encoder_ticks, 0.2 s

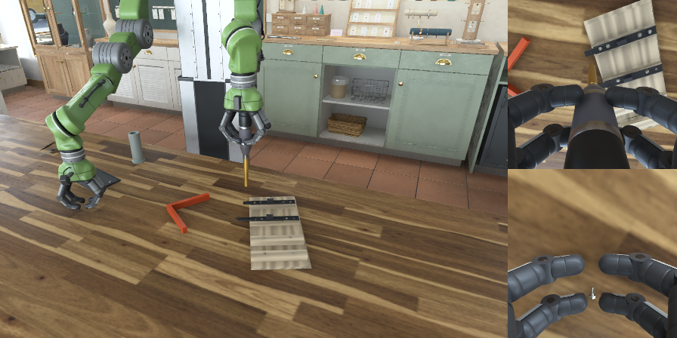R joints -3 14 46 14 25 -84 98, 584 -166 14, 6 2 -100, 32 -95 0, 10, tips 18 -13 131, 18 13 131, -18 13 130, -18 -12 130. L joints 13 -12 73 52 60 -148 -48, 495 299 219, 0 1 -100, 9 100 1, 15, tips 18 17 130, 18 -15 131, -18 -9 129, -18 10 130. Torso joints 774. Base. Camera 1336 531 589, -86 -21 -46, -23 97 -1
2013,2207,2571,2210,2333,1096,3167,10,18,-13,131,18,13,131,-18,13,130,-18,-12,130,2201,1911,2876,2644,2730,360,1500,15,18,17,130,18,-15,131,-18,-9,129,-18,10,130,774,0,0,2048

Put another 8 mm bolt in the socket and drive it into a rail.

2009,2243,2527,2197,2322,1105,3179,10,18,-12,131,18,13,130,-18,12,130,-18,-13,130,2201,1909,2887,2638,2737,352,1506,1,18,10,126,17,-2,124,-19,-4,126,-19,3,126,771,0,0,2048
